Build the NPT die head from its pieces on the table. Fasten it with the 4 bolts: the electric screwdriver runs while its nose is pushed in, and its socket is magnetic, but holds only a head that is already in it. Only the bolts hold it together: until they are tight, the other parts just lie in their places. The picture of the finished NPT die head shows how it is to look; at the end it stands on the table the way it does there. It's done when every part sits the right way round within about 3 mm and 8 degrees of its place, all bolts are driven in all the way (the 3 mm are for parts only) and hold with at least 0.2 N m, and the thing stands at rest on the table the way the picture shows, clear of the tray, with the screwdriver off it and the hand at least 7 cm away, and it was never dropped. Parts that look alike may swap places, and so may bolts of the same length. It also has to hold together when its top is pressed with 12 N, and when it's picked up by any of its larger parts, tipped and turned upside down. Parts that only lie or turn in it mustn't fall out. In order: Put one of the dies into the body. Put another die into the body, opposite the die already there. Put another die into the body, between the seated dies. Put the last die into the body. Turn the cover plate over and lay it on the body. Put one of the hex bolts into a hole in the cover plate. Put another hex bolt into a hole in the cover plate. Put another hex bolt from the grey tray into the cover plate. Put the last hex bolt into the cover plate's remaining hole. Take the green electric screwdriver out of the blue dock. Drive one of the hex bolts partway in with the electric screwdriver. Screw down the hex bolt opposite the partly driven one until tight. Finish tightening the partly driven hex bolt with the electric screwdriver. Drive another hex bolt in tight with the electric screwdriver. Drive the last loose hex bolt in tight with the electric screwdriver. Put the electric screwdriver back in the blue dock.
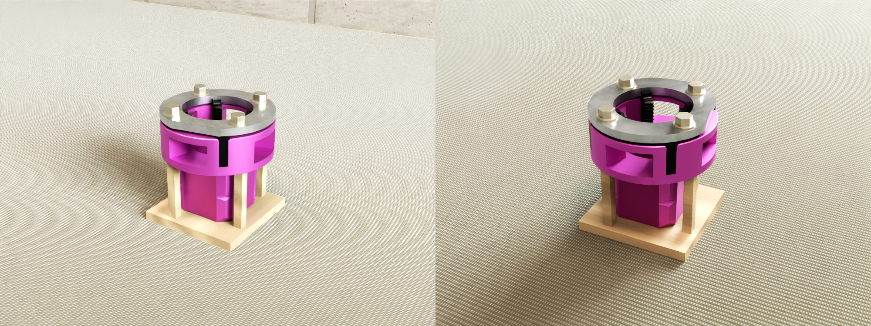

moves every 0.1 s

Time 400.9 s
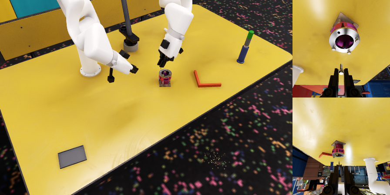C546 R482679474558571541442500581011e394585526 L519689498464590475558501419011e544585604

R496498499 L528518525514500482500
L520519518510500487500
R500500499 L512517510506500493500
L506513505503500497500
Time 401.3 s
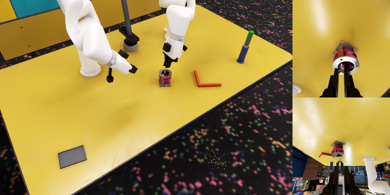C546 R481679474557571541442500581011e394585527 L526695504478597486558501419011e544585604

L502507501
hold
hold
hold
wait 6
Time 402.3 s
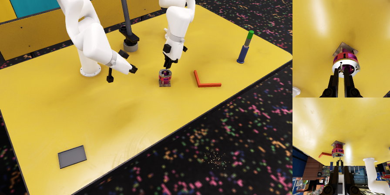C546 R481679474557571541442500581011e394585527 L527697504479597487558501419011e544585603

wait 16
L499501501499500500500
L499502501
L499503501
L501503499
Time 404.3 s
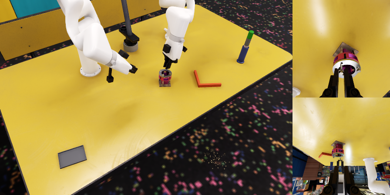C546 R481679474557571541442500581011e394585527 L526697504479597486558501419011e544585603

L501505500
L500504500
L500504500
L500504500
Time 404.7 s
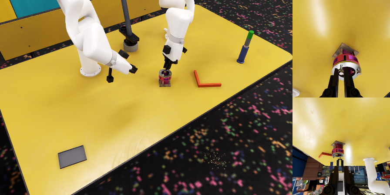C546 R481679474557571541442500581011e394585527 L526699504479597486558501419011e544585602

L500505500
L500504500
L500503500
L500502500
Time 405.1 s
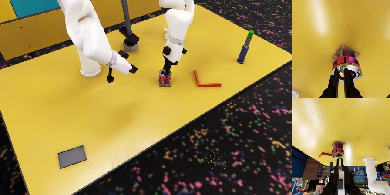C546 R481679474557571541442500581011e394585527 L527701504479597486558501419011e544586601

L500502500
L500502500
L500503500
hold
L500500500
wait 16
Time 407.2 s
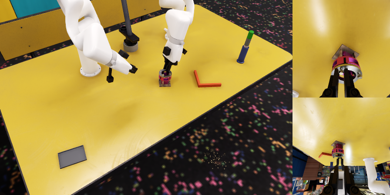C546 R481679474557571541442500581011e394585527 L527701504479597486558501419011e544586600

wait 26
L500500500500500500514
L500500500500500500508
hold
hold
hold
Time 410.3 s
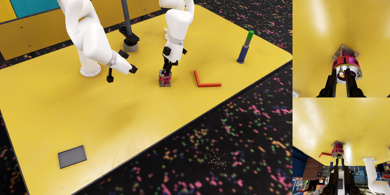C546 R481679474557571541442500581011e394585527 L527701504479597486558501419019e544586600

hold
L500499500
L500495500
L500489500500500500536
L501480500
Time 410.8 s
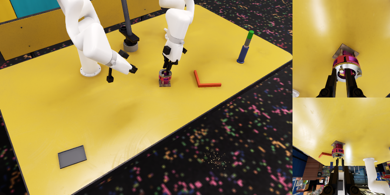C546 R481679474557571541442500581011e394585527 L527699504479597486558501419019e544585602

L505477502
L513480504500501499500
L524487509501502498500
L535488514501503498500
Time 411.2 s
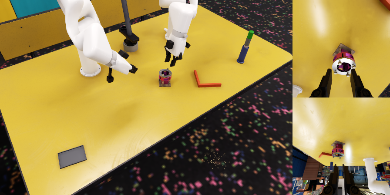C546 R481679474557571541442500581011e394585527 L532691506480597486557500418043e545584608

L544487517501503498500
L551487519502503497500
L550488519502503497500
L552488520502503497500
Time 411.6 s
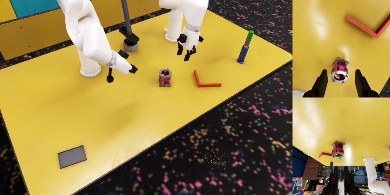C546 R481679474557571541442500581011e394585527 L550686513483598488554499416055e548583617

L553488521502504497500
L551487520502504497500
L551486519501504496500
L551486519501503496500
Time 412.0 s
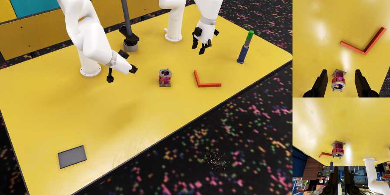C546 R481679474557571541442500581011e394585527 L572681522487599491549498413055e549583623

L551486519502503497500
L551487519502503497500
L550487519502504497500
L550487519502504497500
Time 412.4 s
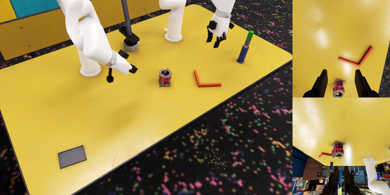C546 R481679474557571541442500581011e394585527 L592675530490599493545498411055e550583624

L552487519502503497500
L551488519502503497500
L549488518502503497500
L551487518502503497500
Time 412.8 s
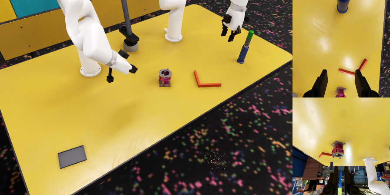C546 R481679474557571541442500581011e394585527 L613670538494600495540498409055e552583621

L550488518502504497500
L552487519502504497500
L550487519502503497500
L549487518502503497500
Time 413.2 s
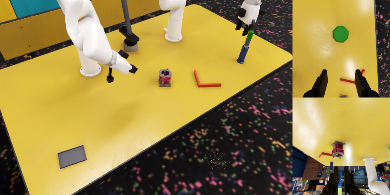C546 R481679474557571541442500581011e394585527 L634665545497600498536499407055e555584615

L545491517502503497500
L534502513501502498500
L522514509501501499500
L512526504500501499500
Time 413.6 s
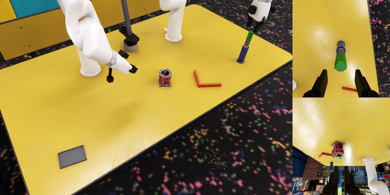C546 R481679474557571541442500581011e394585527 L648665551500600500533500405055e560585608

L504532501
L500534501
L499527500500500499500
L499517500
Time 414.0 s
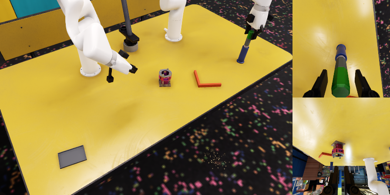C546 R481679474557571541442500581011e394585527 L649677552500600500532500405055e561586605

L500508500
L500503500
hold
hold
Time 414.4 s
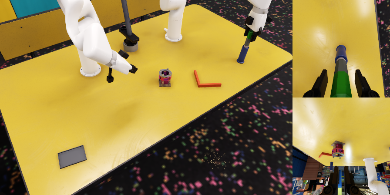C546 R481679474557571541442500581011e394585527 L649680552501600500532500405055e562586604

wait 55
L500500500500500500460
L500500500500500500460
L500500500500500500460
hold
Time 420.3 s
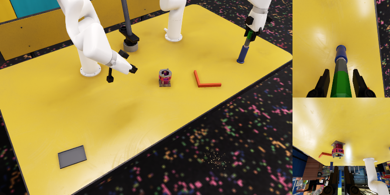C546 R481679474557571541442500581011e394585527 L649680552501600500532500405042e562586604

L500500500500500500460
L500500500500500500462
hold
hold
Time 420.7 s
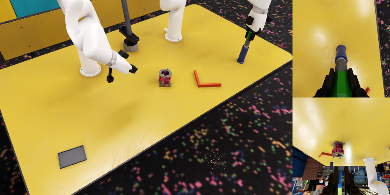C546 R481679474557571541442500581011e394585527 L649680552501600500532500405028e562586604

hold
hold
R501500500500499500540 L500499500
R503502501500498500540 L500496500
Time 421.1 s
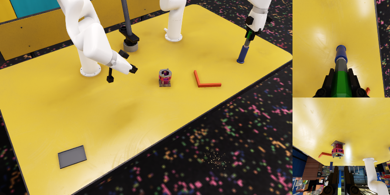C546 R482679474557571542441500581011e394585526 L649679552501600500532500405028e562586604

R509505503500496501540 L500489500
R517510506500491501540 L501477500
R528515509500485501540 L502466499
R536521511501481501540 L501461499
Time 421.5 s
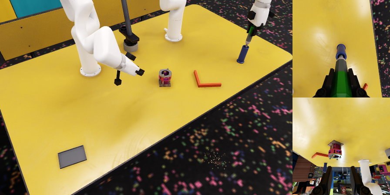C546 R490684476549572550430499571041e404583521 L650670552501600500532500405028e561586607

R542524514502477500540 L500459500
R544526514504476499540 L500457500
R545525514505477497535 L500459500
R545526515506477496500 L499463499
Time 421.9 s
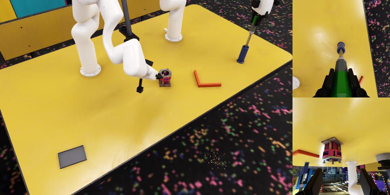C546 R508694483531568567410497544076e433587510 L650653552501600500532500405028e559585609

R541524515506480496500 L495472498
R535524516506483496500 L488483494
R528522518505488497500 L477493489
R519521520503493498500 L465498485
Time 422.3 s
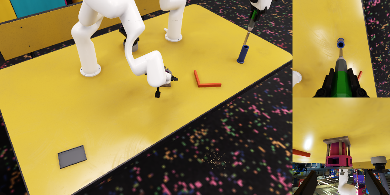C546 R521703490517561577403499522089e453599504 L643648549501600500532500405028e557584612

R511517520 L457499482
R505514518500500499500 L453500480
R503511515 L450501479e492499520
R502507509 L451500480
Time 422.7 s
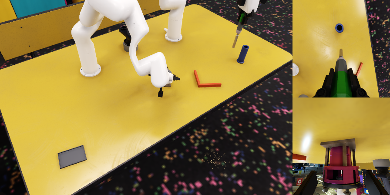C546 R524709496517560578402500521089e457601505 L624648540501600500532500405028e553583620

R501504504500500500460 L452500481500500501500
R500501502500500500460 L450500479
R500500500500500500460 L449500478
R500499500500500500460 L451499480
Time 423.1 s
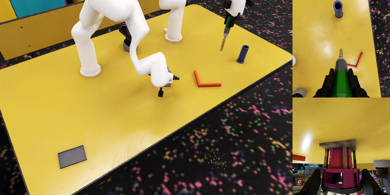C546 R524709497517560578402500521073e457601505 L604648532501600500532500405028e550583625

R500500500500500500460 L449500479
R500500500500501500490 L449500479
R500500500500501500490 L451501480
R500500500500500500490 L451501480
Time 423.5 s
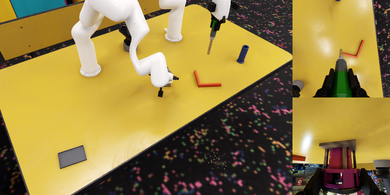C546 R524709497517560578402500521072e457601505 L586648525501600500532500405028e549583625

L449501479
L450500479
L451499479
L451500479
